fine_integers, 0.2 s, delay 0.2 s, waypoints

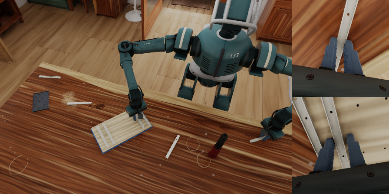R 425 -366 20, 1 1 -100, 76 -65 0, 23. L 322 346 15, 0 0 -100, -83 -56 0, 13. Base. Camera 1022 -104 1072, -57 -20 -80, -32 95 -1
42486,-36613,2048,-28556,-13063,-201,2343,32194,34589,1461,-27702,14792,-55,1330,0,0,0

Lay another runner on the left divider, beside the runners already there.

42486,-36613,5048,-28566,-12946,-156,2426,32194,34589,3461,-27687,14845,-57,735,-53,-29,-1
